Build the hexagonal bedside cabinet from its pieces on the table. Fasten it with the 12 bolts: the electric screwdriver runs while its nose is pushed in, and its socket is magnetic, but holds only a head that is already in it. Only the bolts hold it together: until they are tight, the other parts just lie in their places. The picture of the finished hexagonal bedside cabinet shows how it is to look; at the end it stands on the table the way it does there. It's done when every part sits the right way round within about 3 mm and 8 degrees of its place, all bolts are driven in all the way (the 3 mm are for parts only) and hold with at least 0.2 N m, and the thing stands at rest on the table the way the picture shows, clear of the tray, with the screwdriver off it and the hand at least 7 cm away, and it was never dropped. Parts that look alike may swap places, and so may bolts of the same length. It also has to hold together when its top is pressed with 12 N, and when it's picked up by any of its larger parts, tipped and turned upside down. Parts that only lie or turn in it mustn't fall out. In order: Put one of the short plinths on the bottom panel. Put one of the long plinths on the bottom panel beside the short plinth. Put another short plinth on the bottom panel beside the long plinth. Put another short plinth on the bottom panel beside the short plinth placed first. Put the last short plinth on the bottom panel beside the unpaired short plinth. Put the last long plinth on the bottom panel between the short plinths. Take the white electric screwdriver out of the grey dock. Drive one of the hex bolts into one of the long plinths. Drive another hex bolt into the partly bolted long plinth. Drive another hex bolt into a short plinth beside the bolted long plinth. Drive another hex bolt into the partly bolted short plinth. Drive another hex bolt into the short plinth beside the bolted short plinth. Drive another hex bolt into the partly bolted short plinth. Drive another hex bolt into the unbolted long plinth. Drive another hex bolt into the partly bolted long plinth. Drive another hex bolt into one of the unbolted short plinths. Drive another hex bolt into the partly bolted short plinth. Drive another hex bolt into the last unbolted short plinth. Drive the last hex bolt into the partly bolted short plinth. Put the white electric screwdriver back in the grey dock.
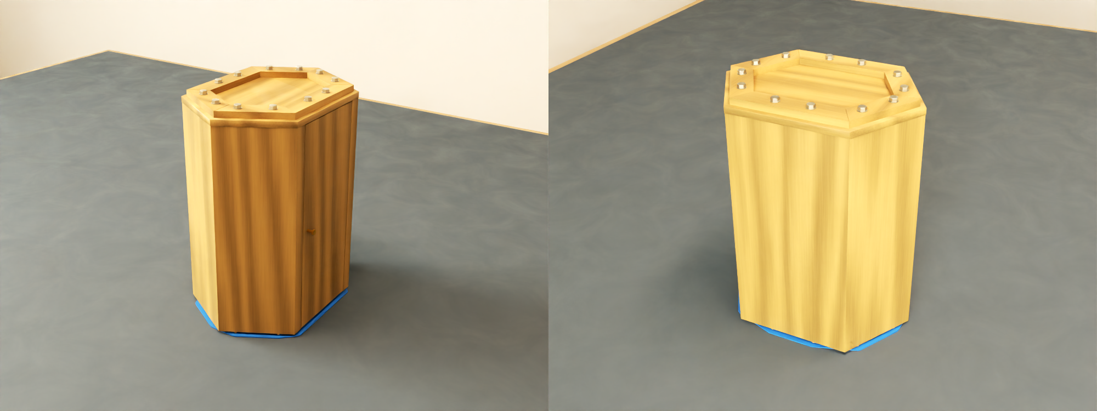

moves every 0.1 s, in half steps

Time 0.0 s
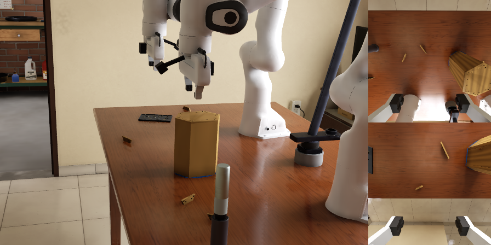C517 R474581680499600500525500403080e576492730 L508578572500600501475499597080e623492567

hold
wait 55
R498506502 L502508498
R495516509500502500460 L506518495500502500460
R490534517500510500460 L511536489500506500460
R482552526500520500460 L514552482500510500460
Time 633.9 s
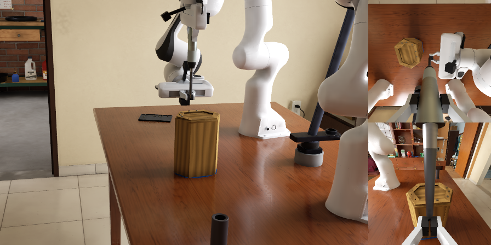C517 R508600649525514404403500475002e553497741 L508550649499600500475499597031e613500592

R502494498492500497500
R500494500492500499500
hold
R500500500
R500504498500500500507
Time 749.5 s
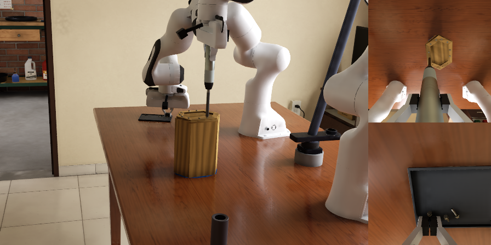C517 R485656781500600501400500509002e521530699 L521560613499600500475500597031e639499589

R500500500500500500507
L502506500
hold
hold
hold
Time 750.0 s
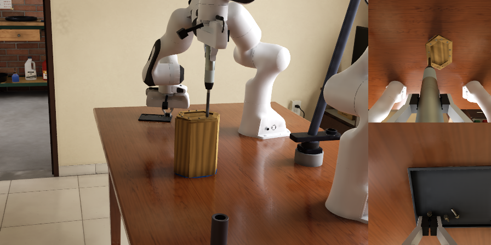C517 R485656781500600501400500509002e521530699 L521560613498600500475499597031e639499589

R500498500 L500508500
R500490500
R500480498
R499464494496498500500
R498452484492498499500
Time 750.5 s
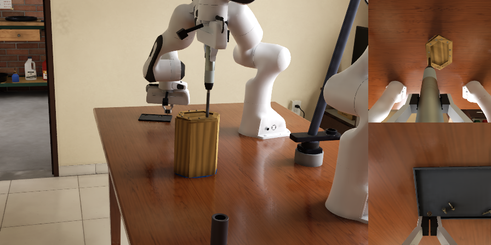C517 R485650780500600499400500509002e523527699 L521560613499600500475499597031e639499589

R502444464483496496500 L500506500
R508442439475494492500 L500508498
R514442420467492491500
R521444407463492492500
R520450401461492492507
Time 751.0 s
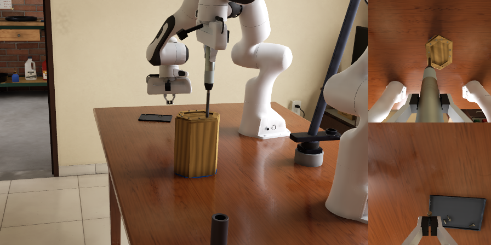C517 R488635762506596474400507502003e539512701 L521560613499600501475499597031e639499589

R518454400461492492500
R518458398459492492500
R516458398459492494500
R514458396459492494500
R516458394461492494500e537476528 L500506502
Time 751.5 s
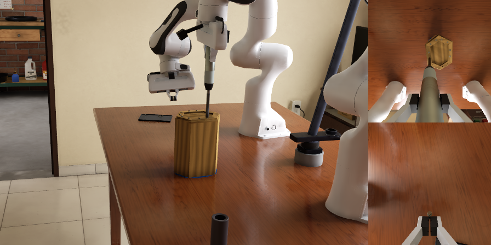C517 R492624735514582444401512492002e553501709 L521560613499600501475499597031e639499589

R517460394461494494500
R517460394459494496500e525484526
R516462394457494496500 L500506500
R513464392459494496500e511488531
R513466390459494496500 L500506500
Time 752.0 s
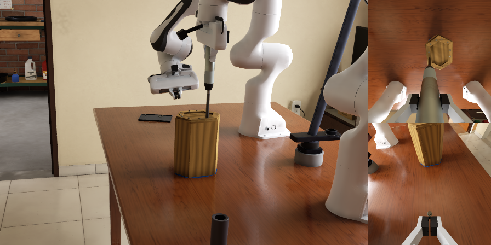C517 R497615707521557421402511482002e560497716 L521561613499600500475499597031e639499589

R515468388460496498500e502492542
R515468390460498498500e497496526
R517468392460498498500e489504495 L500506500
R517468394460498498500
R519470394460498500500 L500506500
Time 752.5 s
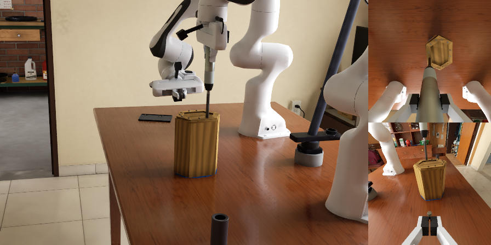C517 R501608681524529407403506476002e558497719 L521561613499600500475499597031e639499589

R522472395460500500500
R522474399464500498500 L500506500
R517480414472500499500
R513488428482500500500 L500508500
R509496451490502499500
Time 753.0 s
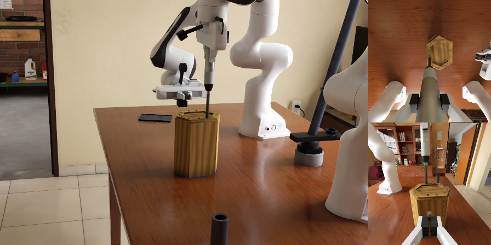C517 R506602656526502403403500474002e557500707 L521561613499600500474499597031e639499589

R507500469e501502494
R503502488
hold
hold
R500500498
hold
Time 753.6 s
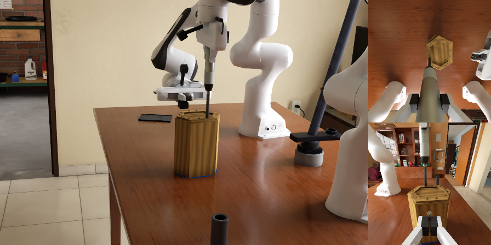C517 R507602653525501403403500475002e557501706 L521561613499600500475499597031e639499589

hold
hold
hold
hold
L500502500
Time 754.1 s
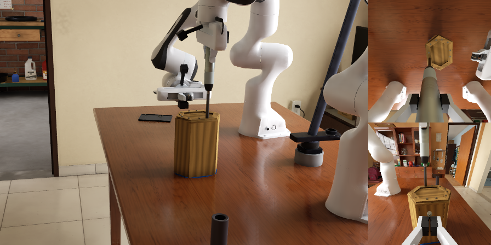C517 R507602653525501403403500475002e557501706 L521561613499600500475499597031e639499589

L500492502
L500482502
L500468502
L497456506
L493458513
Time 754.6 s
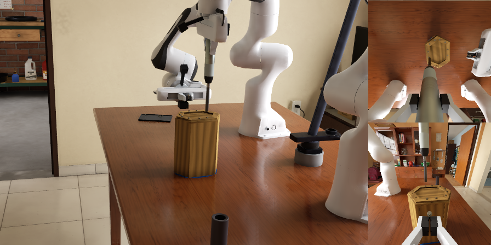C517 R507602653525501403403500475002e557501706 L521554614498600501475499597031e639499589

L486466525
L482474544
L478484562e457492494
L470492579500500500500
L466498584
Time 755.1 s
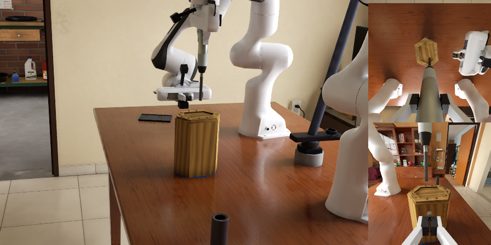C517 R507602653525501403403500475002e557500706 L515550629499600499475500597031e629497587

L471502573e431492477
L476502565e440498480
L478498561e454506505
L480494558e472516537
L483498552
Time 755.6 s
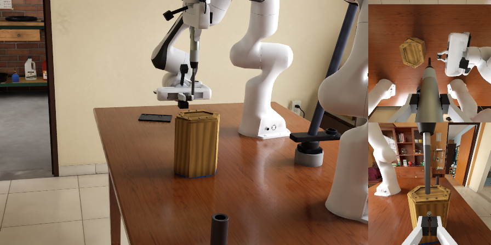C517 R507602653525501403403500475002e557500706 L510549644499600500475500597031e615497586

L485502536
L490502519
hold
hold
hold
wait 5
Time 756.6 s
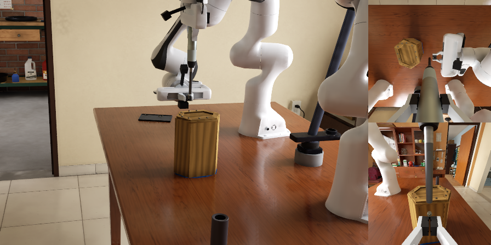C517 R507602653525501403403500475002e557501706 L507550649498600500475499597031e614500593

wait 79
R502500496504500502500
R503500490512500503500
R505498485519500504500
R503498486521500506500
R503496488517500506500
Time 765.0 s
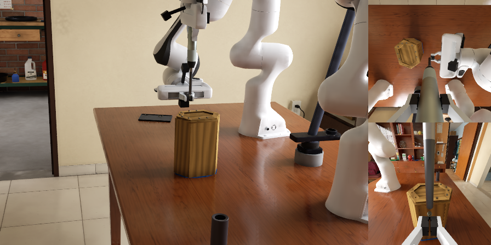C517 R507602651525510404403500475002e561497715 L508550649498600500475499597031e614500593

R501492494
R500490498
R500490500
R500492500
R500492498
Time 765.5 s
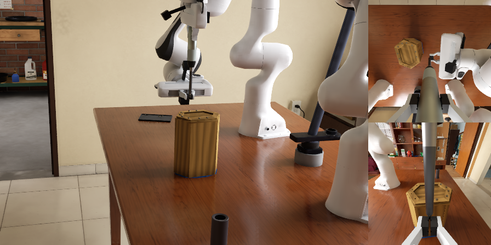C517 R508600650525516404403499475002e561495724 L508549650498600500475499597031e614500592

R500492498498500498500 L500502500
R500492498494500499500
R500492500492500499500
R500492500490500497500
R500492500
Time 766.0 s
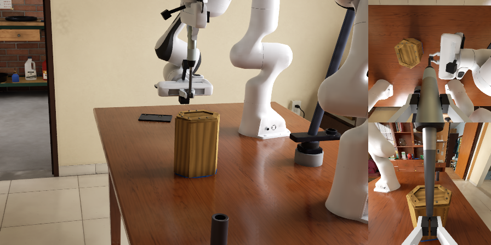C517 R508598649525511404403500475003e561495721 L507549649499600500475499597031e614500593

hold
R500500500498500500500
R500504500
R500506500
hold
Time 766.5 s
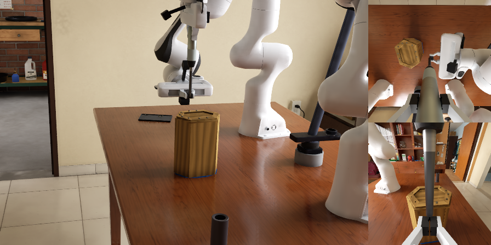C517 R508599649525509404403500475002e561496718 L507549649499600500475499597031e614500593

hold
hold
hold
hold
hold
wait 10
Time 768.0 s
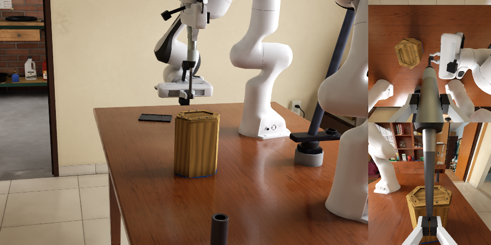C517 R508599649525510404403500475002e561496717 L508550650499600500475500597031e614500593

hold
R500500500500500500514
R502500500500500500508
hold
R500500500
hold
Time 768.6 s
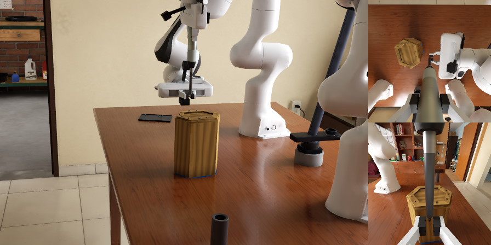C517 R508599649525509404403500475010e561496717 L508550650499600500475499597031e614500593

R500500500500500500497
hold
R500500500500500500503
hold
hold
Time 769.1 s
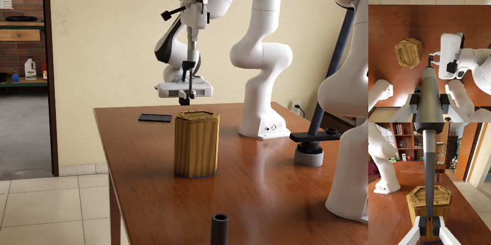C517 R508599649525510404403500475009e561496717 L507550650499600500475499597031e614500593

hold
hold
R498498502
R497498510
R492498523500500504500 L502498498
R486500542499498512500 L507500489
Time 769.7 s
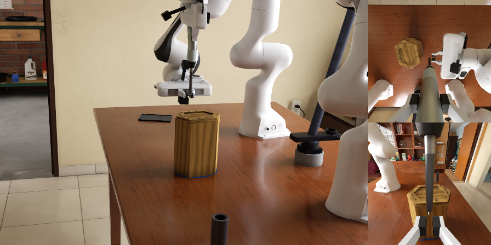C517 R507599653525510404403497475009e561496719 L508550649498600500475499597031e614500592

R481502554500496524500 L514502480
R482508558502494542500 L521504466
R482512556503492554500 L526510457e524482455
R483512552503490554500 L531514449e552494493
R485510548503490550500e502496562 L541510446498500498500
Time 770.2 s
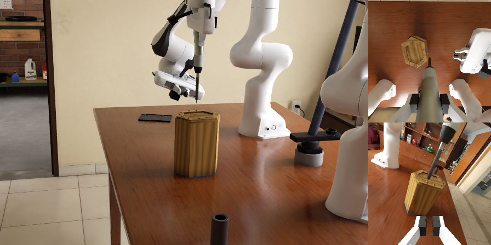C517 R502601667525521405414460469009e560495729 L514553639498600501475498597031e620496584

R485512550505488552500 L544504435
R482514556506486558500e508500556 L547506427
R478514561504482562500 L547506429
R480514560506480562500 L540506440
R482516558506478562500 L530504457
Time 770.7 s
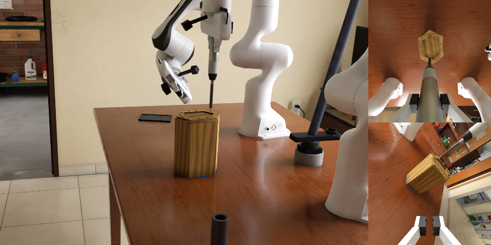C517 R497605683523537410453423456009e562495743 L525555622498600501475499597031e640499589

R482518558506476560500e509502531 L521502472
R482518556506472560500 L512500483
R480516558506472558500e508502515
R478514561506470556500
R478516561506468556500
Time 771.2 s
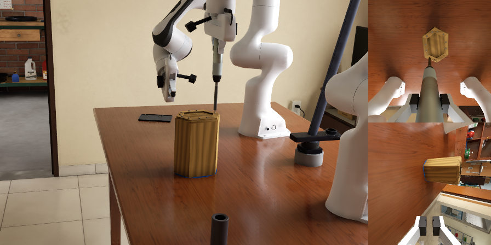C517 R492609699521553418512415448009e564495750 L527555619499600500475500597031e644500589

R478518561508466556500e500500504
R478518561507464554500
R478520561507462552500
R480522558507460550500e489500491
R480522556509458549500
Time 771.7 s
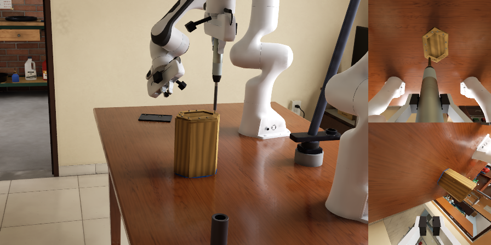C517 R487614713519566427562435457009e563496750 L527555619499600500475500597031e644500589

R478520557509458547500
R478520559509456545500
R480520558509454545500
R480520560508452543500
R480520560510452541500
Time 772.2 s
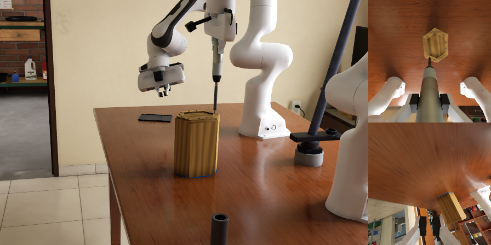C517 R481620731515579441597476492009e561498757 L527555619499600500475500597031e644500589

R480520558512452539500
R478520557512450539500
R478522557512448537500
R478524557512446535500
R480526558511446533500
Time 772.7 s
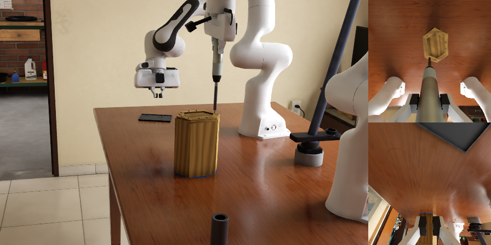C517 R475625746511589456592508539009e560502766 L527555619499600500475500597031e644500589

R482526558513444531500
R482524558515444529500
R478522557515444527500
R478524559515442525500
R482524556514440523500
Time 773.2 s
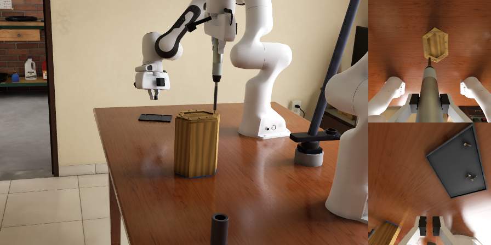C517 R470631760508595471559519579009e557507775 L527555619499600500475500597031e644500589

R483524556514442521500
R483526556516442519500
R483530554516440519500
R481530550516438517500
R483536548517440512500
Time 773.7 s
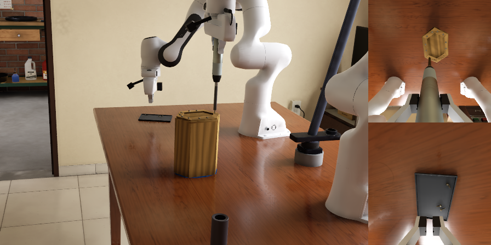C517 R465638775503599487504513599009e554513782 L527555619499600500475500597031e644500589

R484542546519440510500
R490548539517448508500
R495554529513462505500
R497550514506480501500
R496538504502494502500
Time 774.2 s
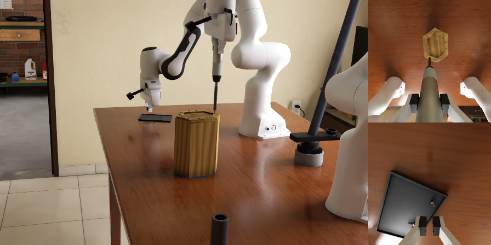C517 R463652784500600500462500593009e548521787 L527555619499600500475500597031e644500589

R498520498
R500508498
hold
hold
hold
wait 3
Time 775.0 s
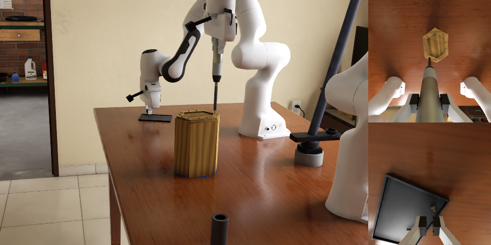C517 R463654783500600500463500593009e546523788 L527555619499600500475500597031e644500589

hold
hold
hold
hold
hold
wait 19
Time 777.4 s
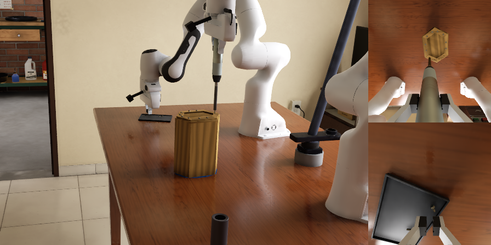C517 R463653783500600500463500593009e546523788 L527555619499600500475500597031e644500589

hold
hold
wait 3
R498500500500498500500
R496502502500492500500
R493502507500484500500
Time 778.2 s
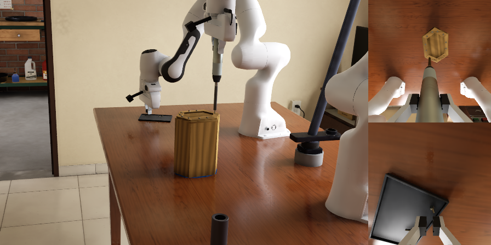C517 R462654784500600500459500591009e546523788 L527555619499600500475500597031e644500589

R491502511500472500500
R489504513500466500500
R491504513500470500500
R493504511500480500500
R497504506
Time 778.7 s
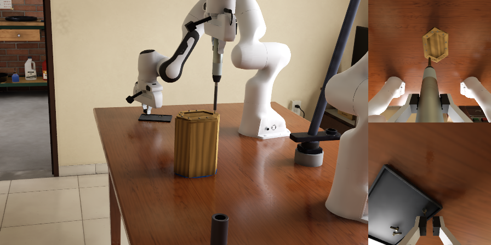C517 R460655787500600500439500579009e547526791 L527555619499600500475500597031e644500589

R498506502
R500504502502500500500
R500504500
R498502500500500500500
R496502498
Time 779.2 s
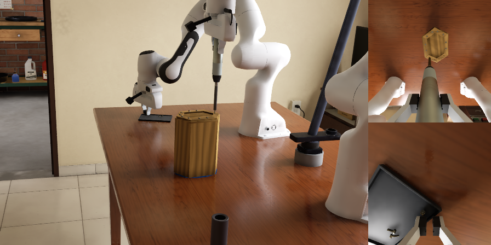C517 R459655787500600501438499579009e546527791 L527555619499600500475500597031e644500589

R496500496
R495500494
R493500495
R493500495
R491500493
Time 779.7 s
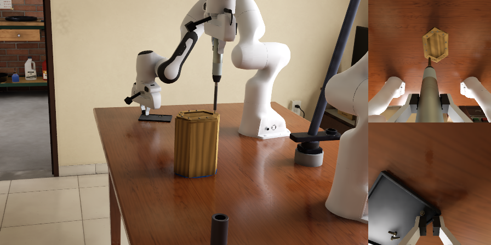C517 R458655786500600501438500579009e545528791 L527555619499600500475500597031e644500589

R491500493
R491500495
R494500497
R494500497
R496498496
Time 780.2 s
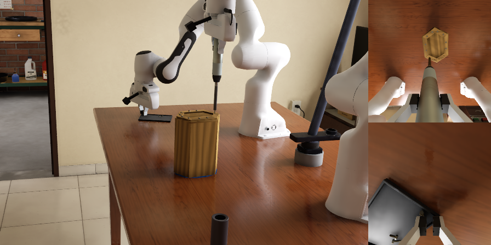C517 R456655784500600500439500579009e544528791 L527555619499600500475500597031e644500589

R500494498500502500500
R504490498500506500500
R508492495500518500500
R511496491500530500500
R511498491500530500500
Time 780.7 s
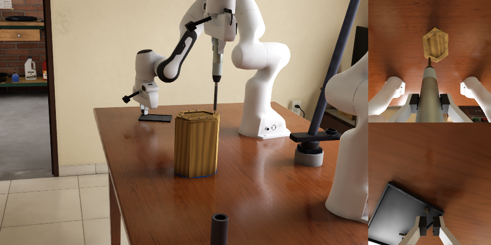C517 R457654783500600500449500586009e544526789 L527555619499600500475500597031e644500589

R509498493500520500500
R504498496500510500500
hold
R500500500
hold
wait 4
